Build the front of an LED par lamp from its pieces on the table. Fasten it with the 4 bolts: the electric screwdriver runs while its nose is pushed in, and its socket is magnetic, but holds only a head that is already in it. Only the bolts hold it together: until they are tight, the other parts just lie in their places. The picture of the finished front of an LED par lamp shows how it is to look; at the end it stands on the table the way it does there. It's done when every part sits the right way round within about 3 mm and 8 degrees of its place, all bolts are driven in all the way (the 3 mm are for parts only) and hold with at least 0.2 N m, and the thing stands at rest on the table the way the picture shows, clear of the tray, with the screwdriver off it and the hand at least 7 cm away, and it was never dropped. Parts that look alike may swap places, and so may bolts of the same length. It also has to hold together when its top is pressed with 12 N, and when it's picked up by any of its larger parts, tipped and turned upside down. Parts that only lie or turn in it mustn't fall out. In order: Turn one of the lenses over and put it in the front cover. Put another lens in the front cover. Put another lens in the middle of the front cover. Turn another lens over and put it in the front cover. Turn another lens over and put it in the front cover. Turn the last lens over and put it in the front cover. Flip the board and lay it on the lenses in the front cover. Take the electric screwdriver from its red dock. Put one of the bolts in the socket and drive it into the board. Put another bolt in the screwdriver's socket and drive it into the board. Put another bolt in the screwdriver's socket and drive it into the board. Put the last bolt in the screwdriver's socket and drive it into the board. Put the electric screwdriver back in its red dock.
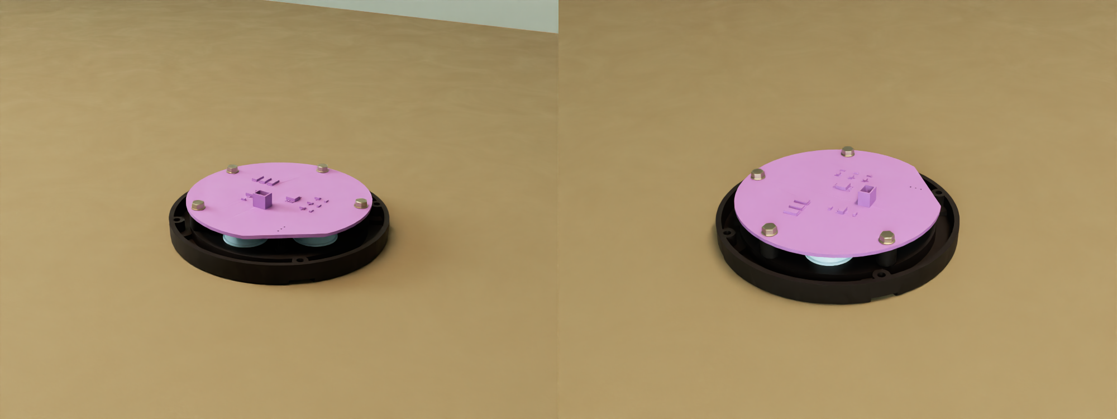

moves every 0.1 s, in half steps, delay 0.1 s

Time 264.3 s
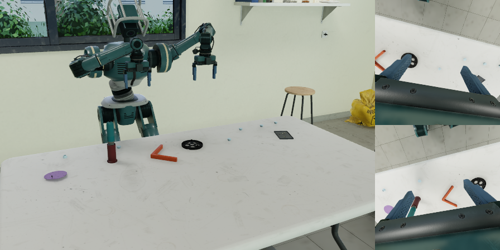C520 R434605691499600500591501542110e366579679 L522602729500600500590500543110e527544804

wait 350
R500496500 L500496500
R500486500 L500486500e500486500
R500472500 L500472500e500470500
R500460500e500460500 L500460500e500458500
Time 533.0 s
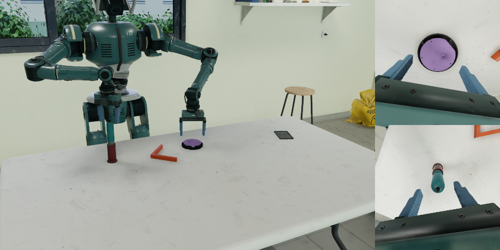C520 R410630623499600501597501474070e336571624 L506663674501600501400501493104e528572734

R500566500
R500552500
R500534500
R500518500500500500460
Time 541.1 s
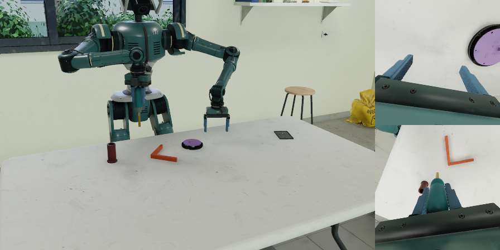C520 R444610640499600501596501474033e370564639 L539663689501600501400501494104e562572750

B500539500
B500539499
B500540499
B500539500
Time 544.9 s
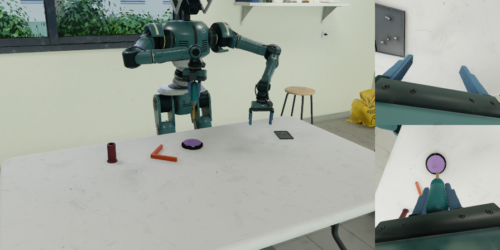C520 R506610669499600501596501473033e432564669 L602663718501600501400501494105e625572779

L551492500
L567492501
L579492503
L585492503
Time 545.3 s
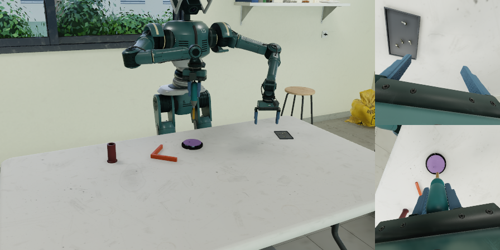C520 R506610669499600501596501473033e432564669 L612661718500600501400501494110e625570782

L583494502
L571500500498500499500
L552506500
L530508499
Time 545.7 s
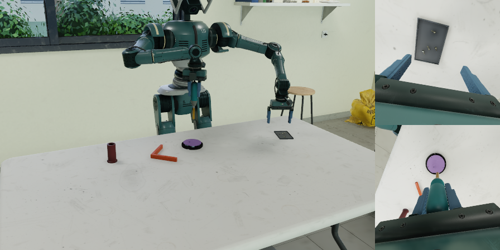C520 R506610669499600501596501473033e432564669 L630660719500600501400500494110e626569783

L513510498500500500500
L504508499
hold
hold
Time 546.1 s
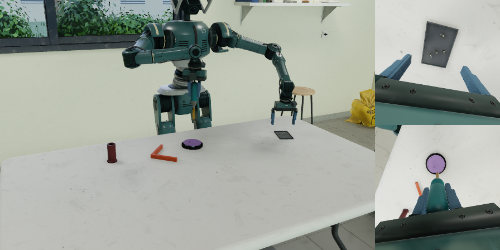C520 R506610669499600501596501473033e432564669 L634662718500600501400500494110e626570782

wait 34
L500502500500500500460
L501504503500494500460
L503506505500488500460
L506510508500476500460
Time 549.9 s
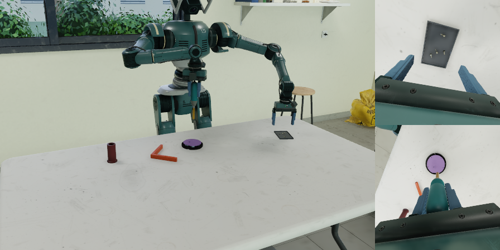C520 R506610669499600501596501473033e432564669 L634663719500600501400500491095e626571782

L507514511500464500460
L509520511500458500460
L511524512500456500460
L507526511500462500460
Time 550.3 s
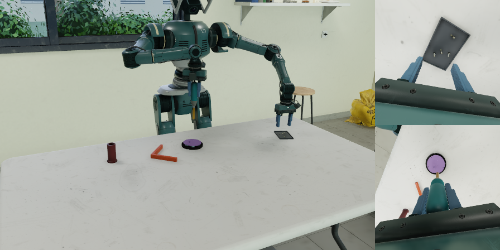C520 R506610669499600501596501473033e432564669 L636666721500600501406500465059e625572783

L506524508500472500460
L503520505500484500464
L501514503
hold
